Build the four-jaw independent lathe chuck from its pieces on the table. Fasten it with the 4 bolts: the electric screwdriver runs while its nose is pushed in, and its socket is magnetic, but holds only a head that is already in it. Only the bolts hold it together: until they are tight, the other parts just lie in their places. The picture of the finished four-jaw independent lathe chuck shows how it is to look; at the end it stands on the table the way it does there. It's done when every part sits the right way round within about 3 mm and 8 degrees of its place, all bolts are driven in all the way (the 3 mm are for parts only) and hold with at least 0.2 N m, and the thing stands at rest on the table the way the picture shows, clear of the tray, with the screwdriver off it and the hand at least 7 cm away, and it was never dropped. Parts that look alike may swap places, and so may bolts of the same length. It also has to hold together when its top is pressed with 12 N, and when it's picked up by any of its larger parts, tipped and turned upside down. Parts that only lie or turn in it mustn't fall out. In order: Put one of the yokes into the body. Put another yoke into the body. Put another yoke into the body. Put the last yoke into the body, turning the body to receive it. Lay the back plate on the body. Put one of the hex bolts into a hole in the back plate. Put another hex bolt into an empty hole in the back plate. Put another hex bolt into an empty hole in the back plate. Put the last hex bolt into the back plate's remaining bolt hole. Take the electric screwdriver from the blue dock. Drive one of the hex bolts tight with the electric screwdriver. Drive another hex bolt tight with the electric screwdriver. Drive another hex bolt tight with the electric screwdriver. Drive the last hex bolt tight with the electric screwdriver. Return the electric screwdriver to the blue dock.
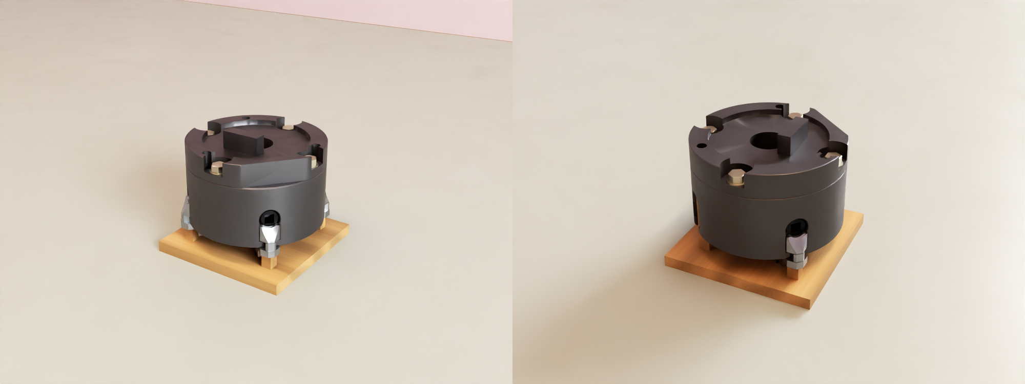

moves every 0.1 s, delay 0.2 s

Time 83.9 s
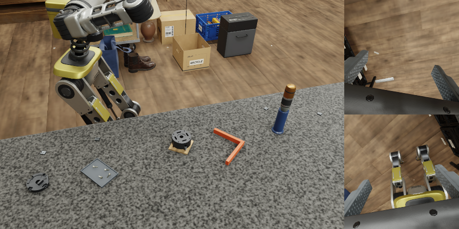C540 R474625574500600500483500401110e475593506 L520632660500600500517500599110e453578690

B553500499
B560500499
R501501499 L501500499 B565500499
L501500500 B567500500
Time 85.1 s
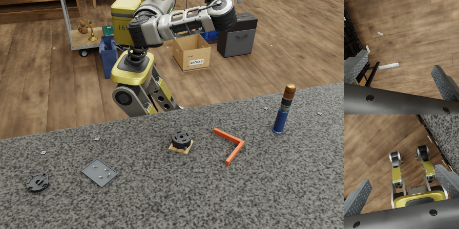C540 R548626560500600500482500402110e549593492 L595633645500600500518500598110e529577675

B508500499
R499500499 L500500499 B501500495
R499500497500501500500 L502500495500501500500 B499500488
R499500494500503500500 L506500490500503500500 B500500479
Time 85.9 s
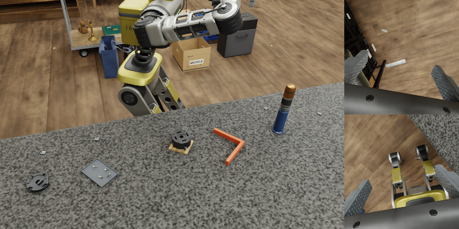C540 R551625550500600500469500405110e545594482 L609633628500600500531501595110e547575665

R498500492500503500500 L507500483500503500500 B501500440
R498500493500503500500 L505500485500503499500 B500500434
R497500493500503500500 L504500486499503499500 B500500429
R496500494500503500500 L502500488499503500500 B500500425
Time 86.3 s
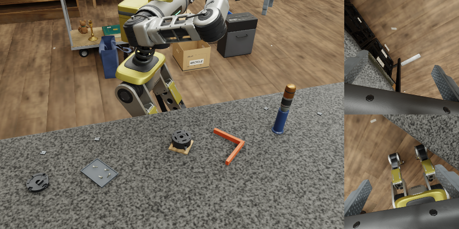C540 R545626535500600500448500415110e528594469 L620632598500600500552500585110e566573646

R497500495500502500500 L502500489500502500500 B500500421
R498500496500502500500 L501500491500502500500 B500500419
R497500497 L500500493 B500500417
L499500495 B500500417
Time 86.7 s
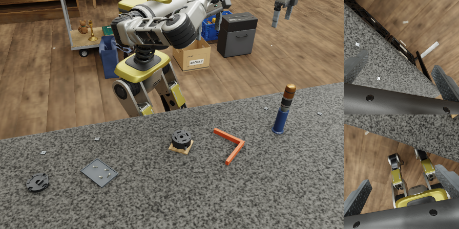C540 R537626521500600500429501429110e509594461 L624633565500600499570501571110e580572627

B500500418
B500500420
L501500502 B500500422
R502500501 L502500504 B500500425
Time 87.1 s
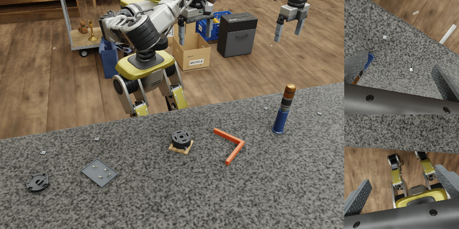C540 R523626508501600500414501449110e482594457 L619633528499600500586501551110e592572599

R503499502500499500500 L502500506500499500500 B500500430
R504499502500498500500 L503500509500498500500 B500500436
R505500503500498500500 L505499511500498500500 B500500442
R506500503500497500500 L506500511500497500500 B500500448
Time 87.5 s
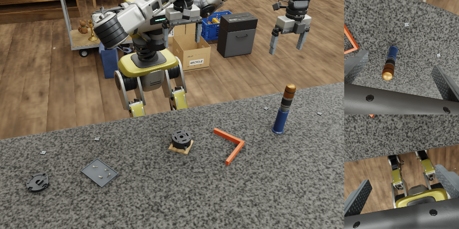C540 R511625501501600500405501469110e458594460 L608633501499600500595501532110e597572575

R506500503500497500500 L507500512500497500500 B500500455
R507500503500497500500 L508500513500497500500 B500500463
R508500503500497500500 L509500515500497500500 B500500472
R509500503500496500500 L511500516500496500500 B500500481
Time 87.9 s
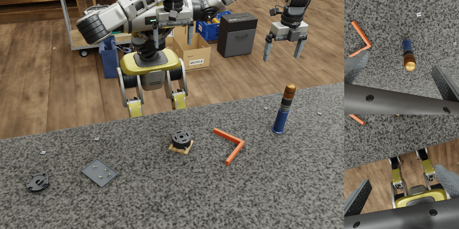C540 R503625499501600500402501479110e444594466 L601632488499600500598501521110e599573561

R510500503500496500500 L511500517500496500500 B500500490
R510500503500496500500 L511500517500496500500
R508500503500497500500 L509500515500496500500
R505500502500497500500 L506500510
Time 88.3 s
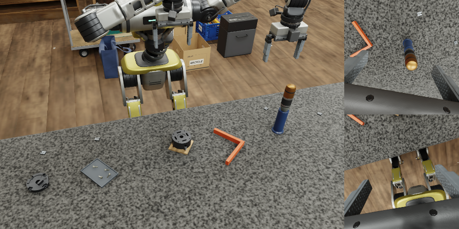C540 R504625499501600500402501478110e442594469 L601632489499600500598501522110e601576560

R503500501 L503500505500499500500
hold
hold
L500500500
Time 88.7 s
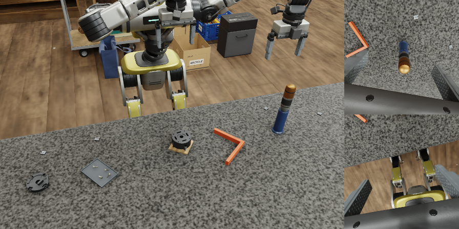C540 R506625499501600500403501475110e445594469 L604632493499600500597501525110e603578565

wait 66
L503501501499499500492
L511505503496495499500
L520511506493491498479
L530517510490487497500
L537521512488483496483
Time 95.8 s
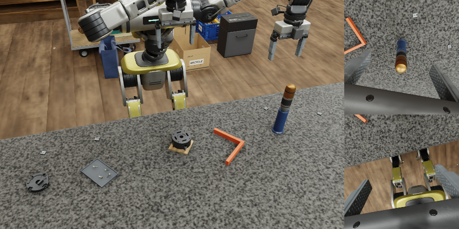C540 R506625499501600500403501475110e445594469 L607634493500600496595501530089e604579567

L540526513489482497500
L541530512491482498484
L542533511494483499500e507542515
L540535510497485500494
